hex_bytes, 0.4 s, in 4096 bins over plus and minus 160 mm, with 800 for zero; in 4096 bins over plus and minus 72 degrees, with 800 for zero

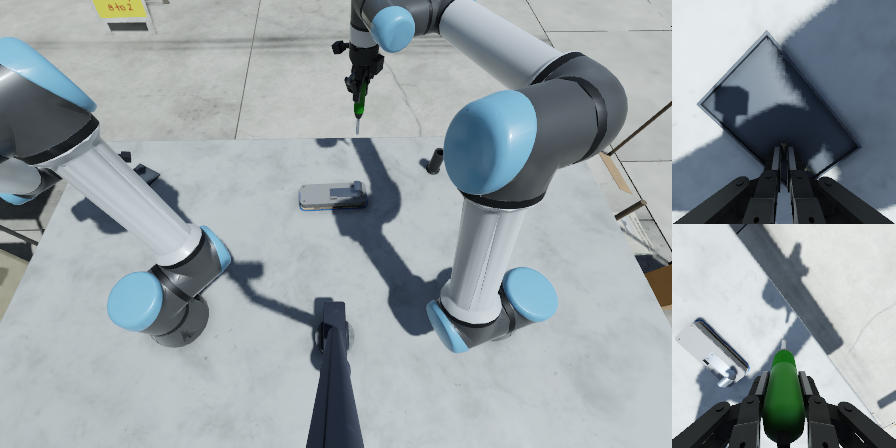R 71 590 742, 0 100 0, 61 0 80, 31. L -721 817 580, 0 100 0, 33 0 -94, 6. Camera 845, 0 89 46, 100 0 0

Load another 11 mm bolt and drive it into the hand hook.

800800800800800800BFB800800800800800800FFF
